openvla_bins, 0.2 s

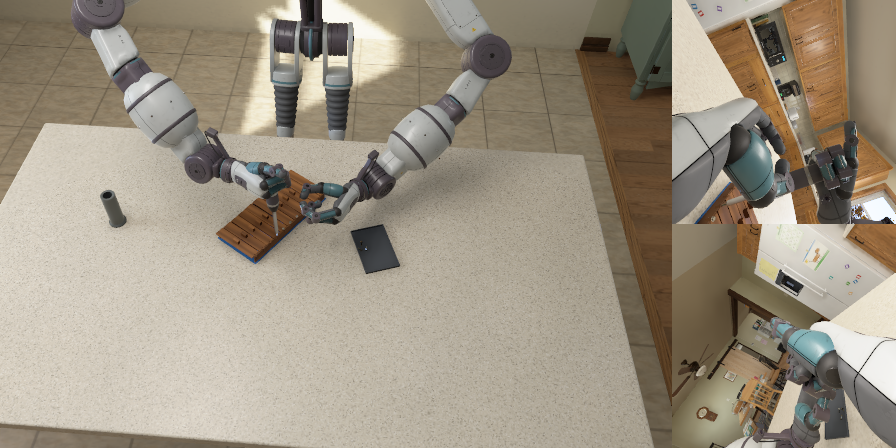R -91 -133 1548, 96 -24 12, 27 76 -60, 0, tips 85 117 98, 32 44 80, 7 43 72. L -93 -59 1590, -97 -9 -22, -5 -81 58, 1, tips 24 -43 133, 27 -73 136, 9 -54 93. Base. Camera 1376, 1 -63 -77

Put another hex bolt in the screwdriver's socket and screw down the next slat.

127 129 129 128 128 128 0 128 128 128 128 128 128 128 128 128 128 128 128 128 128 128 2 128 128 128 128 128 128 128 128 128 128 128 128
